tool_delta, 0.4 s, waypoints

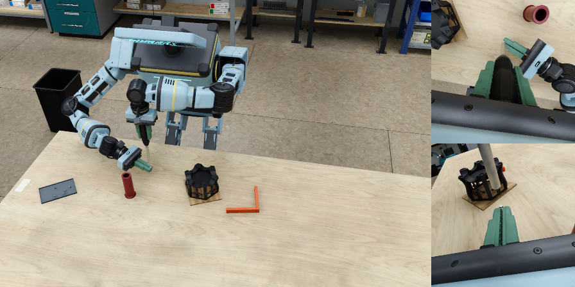R -318 1259 1373, 86 23 -46, -47 0 -88, 2. L -308 1075 1366, 0 100 1, -97 0 23, 28. Base. Camera 2098, -2 64 77, 100 3 0

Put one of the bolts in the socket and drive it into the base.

R500500500500500500498 L498502525500500500472 B500500500
